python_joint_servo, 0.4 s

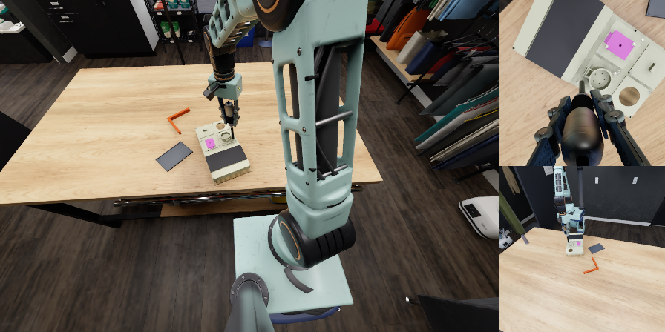R joints -16 26 4 100 -2 55 45, 494 158 936, -1 -1 -100, 41 91 -1, 30. Torso joints 308. Base. Camera -13 129 1427, 50 -5 -87, -9 -100 0
arm.servo_j([-0.283, 0.451, 0.061, 1.740, -0.036, 0.957, 0.786])
arm.gripper.move(0.030)
torso.move(0.308)
base.move(0.000, 0.000, 0.000)

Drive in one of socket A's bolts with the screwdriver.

arm.servo_j([-0.285, 0.466, 0.060, 1.750, -0.038, 0.933, 0.789])
arm.gripper.move(0.019)
